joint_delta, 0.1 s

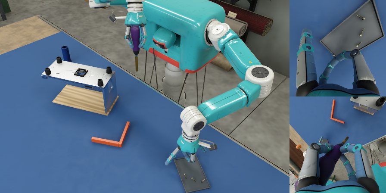R joints 112 17 -52 79 -92 94 86, 423 118 356, 27 31 -91, -96 1 -28, 24, tips 0 -22 121, 16 0 118, 0 15 119, -20 0 120. L joints 61 76 -64 84 -90 80 87, 494 470 39, 0 0 -100, 41 91 0, 0, tips 0 5 111, 81 0 120, 0 -6 111, -81 0 120. Torso joints 348. Base. Camera 1054 800 910, -53 -53 -66, -71 70 1

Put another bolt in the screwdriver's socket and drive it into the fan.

R501500501500500501500485t500526482i479489487m497487493r530490479 L502505508505516505516500t500494495i500500500m500510492r500500500 B500500500
